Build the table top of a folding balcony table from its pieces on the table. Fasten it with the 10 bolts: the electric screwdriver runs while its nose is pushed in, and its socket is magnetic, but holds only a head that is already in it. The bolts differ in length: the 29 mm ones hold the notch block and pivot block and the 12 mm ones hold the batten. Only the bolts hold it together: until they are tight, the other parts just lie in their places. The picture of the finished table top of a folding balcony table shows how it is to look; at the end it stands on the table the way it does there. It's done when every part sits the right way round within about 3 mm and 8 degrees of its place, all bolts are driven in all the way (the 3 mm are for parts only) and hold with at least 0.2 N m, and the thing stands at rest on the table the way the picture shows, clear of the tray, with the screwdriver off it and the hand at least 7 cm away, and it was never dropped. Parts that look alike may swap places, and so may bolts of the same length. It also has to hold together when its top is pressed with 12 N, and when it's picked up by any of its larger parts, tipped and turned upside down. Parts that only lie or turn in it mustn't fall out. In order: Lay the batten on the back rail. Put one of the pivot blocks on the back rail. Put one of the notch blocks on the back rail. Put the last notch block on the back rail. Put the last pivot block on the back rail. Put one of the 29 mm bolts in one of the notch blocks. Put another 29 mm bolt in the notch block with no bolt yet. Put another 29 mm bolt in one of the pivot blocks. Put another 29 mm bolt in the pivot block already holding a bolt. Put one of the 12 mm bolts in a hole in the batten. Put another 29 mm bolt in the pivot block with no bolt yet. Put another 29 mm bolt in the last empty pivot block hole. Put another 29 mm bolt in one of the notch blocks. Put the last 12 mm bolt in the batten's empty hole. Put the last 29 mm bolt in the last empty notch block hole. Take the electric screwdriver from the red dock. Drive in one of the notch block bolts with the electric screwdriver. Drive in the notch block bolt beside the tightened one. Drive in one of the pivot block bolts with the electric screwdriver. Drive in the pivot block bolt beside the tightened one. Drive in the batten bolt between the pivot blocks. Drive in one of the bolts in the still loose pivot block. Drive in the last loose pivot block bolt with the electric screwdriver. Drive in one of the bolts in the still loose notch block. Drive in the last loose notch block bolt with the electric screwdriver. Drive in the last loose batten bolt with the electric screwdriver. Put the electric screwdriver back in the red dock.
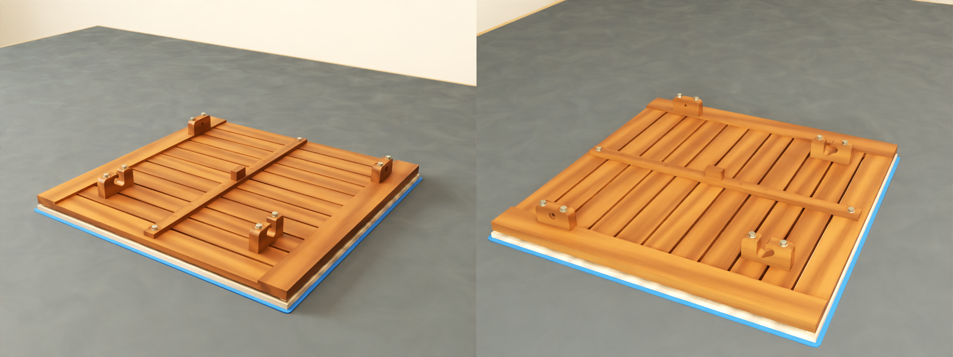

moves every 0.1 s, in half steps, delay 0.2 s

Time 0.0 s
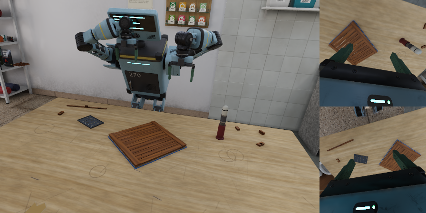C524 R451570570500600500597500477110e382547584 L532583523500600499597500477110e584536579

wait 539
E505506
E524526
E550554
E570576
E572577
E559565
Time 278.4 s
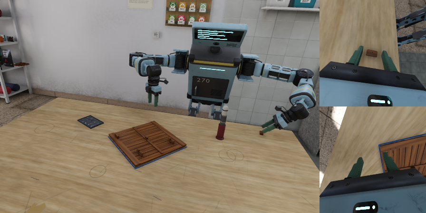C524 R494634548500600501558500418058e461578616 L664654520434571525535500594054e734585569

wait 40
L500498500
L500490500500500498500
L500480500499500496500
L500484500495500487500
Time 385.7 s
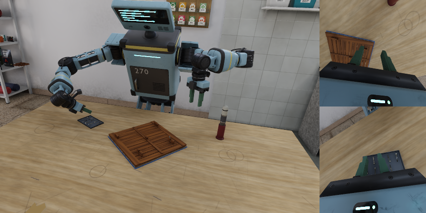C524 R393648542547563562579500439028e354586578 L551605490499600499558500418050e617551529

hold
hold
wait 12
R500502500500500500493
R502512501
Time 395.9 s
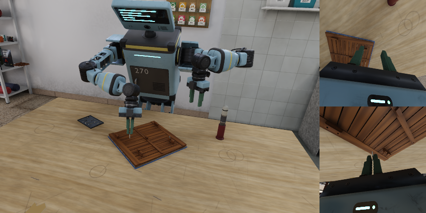C524 R472641466501589455600500503006e408581530 L551605490499600499558500418050e617551529

R527520475485494500500
R510520489
R500516498
hold
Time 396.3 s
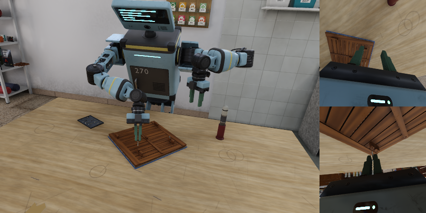C524 R481644458505582443599501510006e414584530 L551605490499600499558500418050e617551529

hold
hold
hold
hold
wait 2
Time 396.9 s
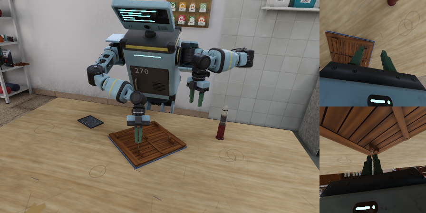C524 R480646457505582443600501510006e414584530 L551605490499600499558500418050e617551529

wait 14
R502502500
R502506500
R502508500
R500506498
R500504498
R500504500
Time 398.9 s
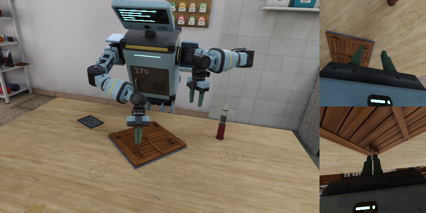C524 R481647457505582443600501510006e415585530 L551605490499600499558500418050e617551529

hold
R500502500
hold
R500502500
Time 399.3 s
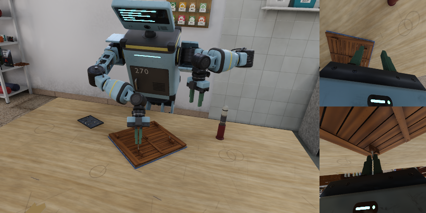C524 R481648457505582443600501510006e415585530 L551605490499600499558500418050e617551529

R500504500
hold
R502502500
hold
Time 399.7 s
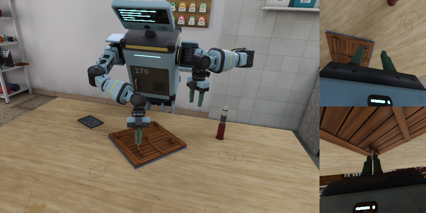C524 R481648457505582443600501510006e415585530 L551605490499600499558500418050e617551529

R500504500
R500506502
R500508502
R502508500
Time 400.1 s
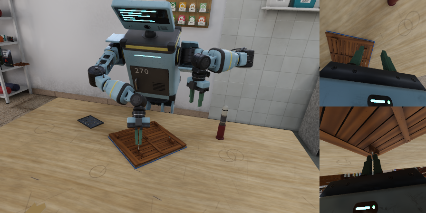C524 R481649457505582443600501510006e415586530 L551605490499600499558500418050e617551529

R500510500
R500510500
R500508500
R500508500
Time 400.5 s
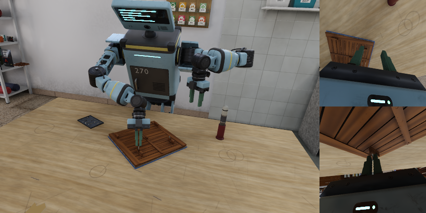C524 R481651457505582443600500510006e416587531 L551605490499600499558500418050e617551529

R500508500
hold
R501502498
R500504498
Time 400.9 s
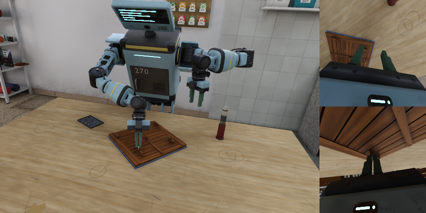C524 R481652457505582443600501510006e416588531 L551605490499600499558500418050e617551529

hold
R499502502
R499502502
R500504500
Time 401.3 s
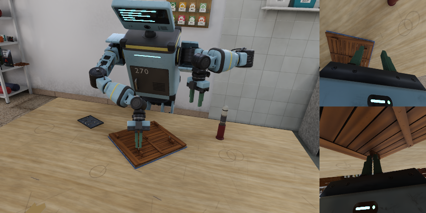C524 R481653457505582443600501510006e416588531 L551605490499600499558500418050e617551529

hold
R500500500
hold
hold
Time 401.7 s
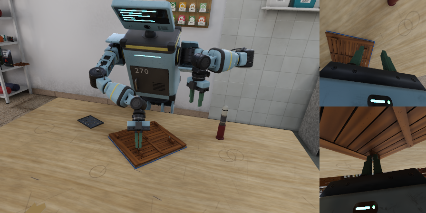C524 R481653457505582443600501510006e416588531 L551605490499600499558500418050e617551529

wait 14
R500500502500500500514
R500500502500500500505
hold
hold
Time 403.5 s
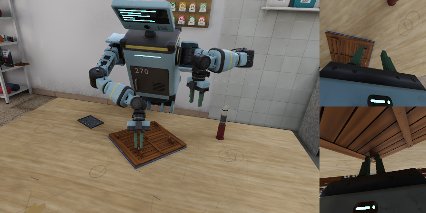C524 R481653457505582443599501510013e416588531 L551605490499600499558500418050e617551529

R500498500500500500503
R499490502
R500478506500500500504
R500468508
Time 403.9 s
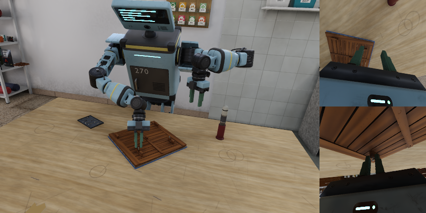C524 R481652458505582443599501510014e416588531 L551605490499600499558500418050e617551529

R500464508500500500511
R500472506
R499484504
R500494502
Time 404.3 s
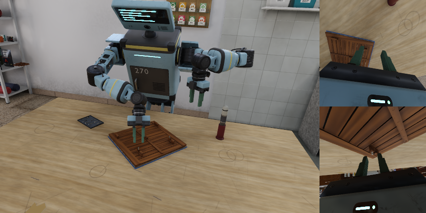C524 R481645459505582443599501510028e413584530 L551605490499600499558500418050e617551529

hold
hold
hold
hold
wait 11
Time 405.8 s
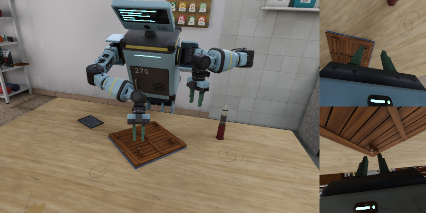C524 R481645460505582443599501510028e413584530 L551605490499600499558500418050e617551529

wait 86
R500498500
R498490500502500500500
R493482504504502499500
R472488521515506500500
R453500541525510500500
R441506554531514500500
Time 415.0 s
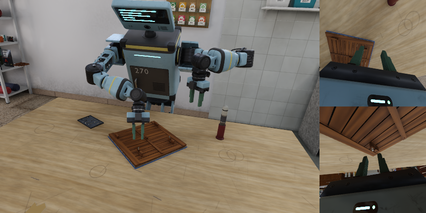C524 R478642462504585447600500508028e411582530 L551605490499600499558500418050e617551529

R437508559533514502500
R435506562535514501500
R435506562537516499500
R437506559536516497500
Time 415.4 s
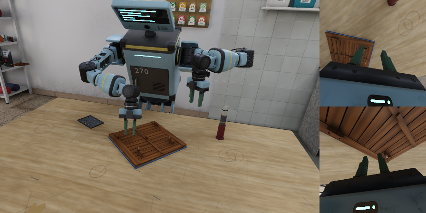C524 R465644474500595469600500498028e401580533 L551605490499600499558500418050e617551529

R438508559534516498500
R438508559534514498500
R437510559536514495500
R435510560535516493500
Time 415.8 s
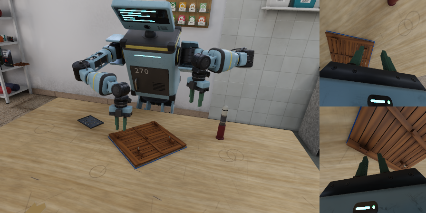C524 R451645487500600494599499486028e391580537 L551605490499600499558500418050e617551529

R435508562535516493500
R439506561535514493500
R443506560535514491500
R442504556532516490500
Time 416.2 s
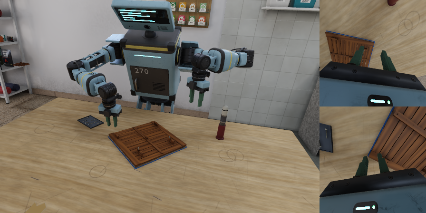C524 R437647501506598520597499475028e380582544 L551605490499600499558500418050e617551529

R441504554532514490500
R441502554532514490500
R440500556532514488500
R440500556533514485500
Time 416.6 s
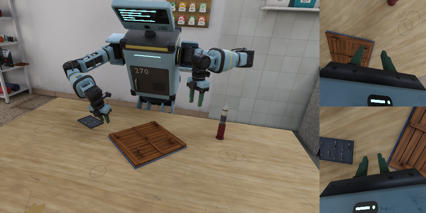C524 R425647513517589542593499464028e372585552 L551605490499600499558500418050e617551529

R441500554533516485500
R443500553532516486500
R447502551528514487500
R455504544524510488500
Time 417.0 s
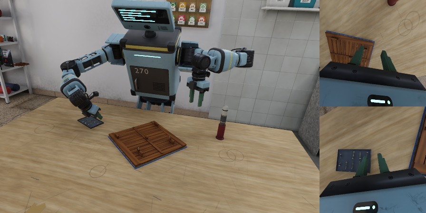C524 R412647525532574559588499453028e365587561 L551605490499600499558500418050e617551529

R466508535520508491500
R480512519511504495500
R492516508504502499500
R498512500
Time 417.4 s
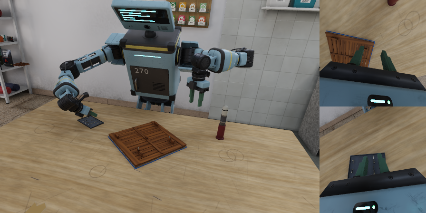C524 R405649532541563566585500447028e362589566 L551605490499600499558500418050e617551529

hold
hold
hold
hold
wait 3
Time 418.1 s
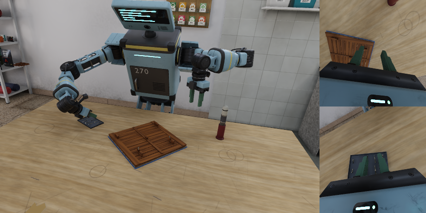C524 R404650533541563566585500447028e362590567 L551605490499600499558500418050e617551529

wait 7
R500504502500500500492
R503516503
R503530503500500500489
R503540503
R500540502
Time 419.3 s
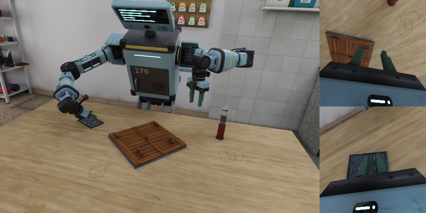C524 R404654533541563566585500447012e363591566 L551605490499600499558500418050e617551529

R500530500
R500520502
hold
R500504500500500500503
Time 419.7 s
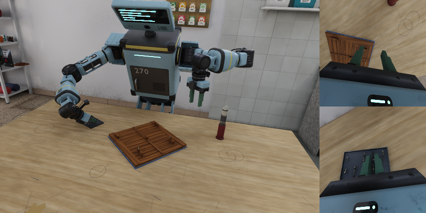C524 R405661534541563566585500447012e365594566 L551605490499600499558500418050e617551529

R500504500500500500488
hold
hold
hold
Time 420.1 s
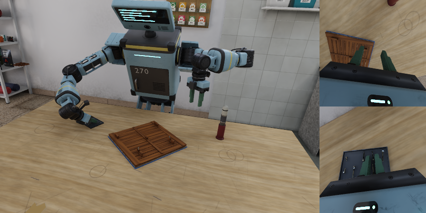C524 R405660533542562566585500447006e365595565 L551605490499600499558500418050e617551529

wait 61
R498502500
R498490500
R500478500500502502500
R512470499504508509500
R528474497508516516500e495482495
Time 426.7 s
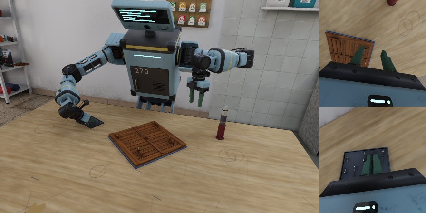C524 R405658533542563566584501446006e364594566 L551605490499600499558500418050e617551529

R538482497510520522500
R542490494512522524500
R542494496512522524500
R544496495511524526500
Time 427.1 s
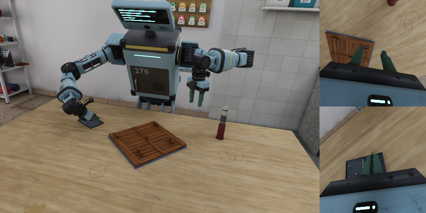C524 R412654533541564565575517436006e364591564 L551605490499600499558500418050e617551529

R543494498511524526500
R542494496512524524500
R542494496512524524500
R542494496511524526500
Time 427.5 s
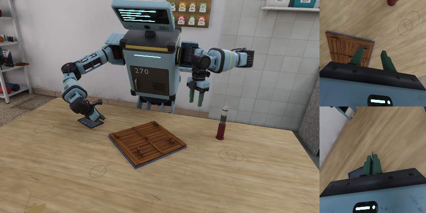C524 R421653532539566564557536426006e366591561 L551605490499600499558500418050e617551529

R540494496511524526500
R540496494510524524500
R540496494510524524500
R542496494510524524500
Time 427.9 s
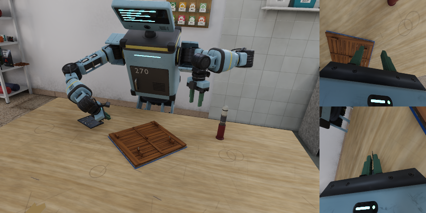C524 R430652531538569562534552422006e369590557 L551605490499600499558500418050e617551529

R542496496510524524500
R542496496511526526500e519490477
R540494496511526526500
R540492494510526524500
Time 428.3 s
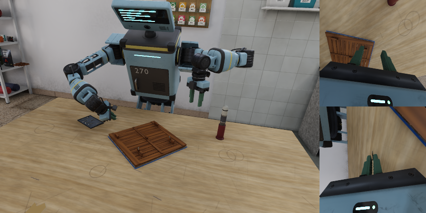C524 R440651530536571561508562422006e373589553 L551605490499600499558500418050e617551529

R542494494510526522500
R544494493510526522500
R544496495510526524500
R543494498510526524500
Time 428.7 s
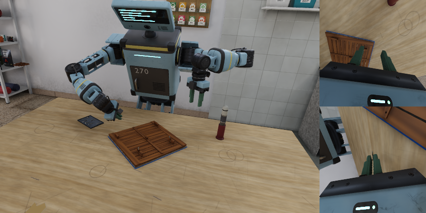C524 R449649528535573559482567428006e378588548 L551605490499600499558500418050e617551529

R543494498510526524500
R543492498508526523500
R543494498508526523500
R542496494508526525500
